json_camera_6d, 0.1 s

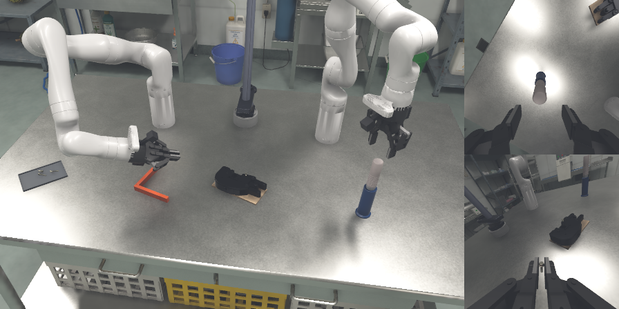R -196 2 1348, 85 10 52, 23 81 -54, 8. L 414 -26 1137, 0 77 64, -48 -56 68, 62. Camera 978, 0 -77 -64
{"right": {"position": [-0.196, 0.002, 1.348], "rotation": [0.477, -0.579, -0.661, 0.232, 0.809, -0.541], "gripper": 0.008}, "left": {"position": [0.414, -0.026, 1.137], "rotation": [-0.880, 0.303, -0.366, -0.476, -0.563, 0.676], "gripper": 0.062}}

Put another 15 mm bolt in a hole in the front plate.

{"right": {"position": [-0.147, 0.010, 1.352], "rotation": [0.346, -0.687, -0.640, 0.297, 0.727, -0.619], "gripper": 0.000}, "left": {"position": [0.414, -0.026, 1.137], "rotation": [-0.880, 0.303, -0.366, -0.476, -0.562, 0.676], "gripper": 0.062}}
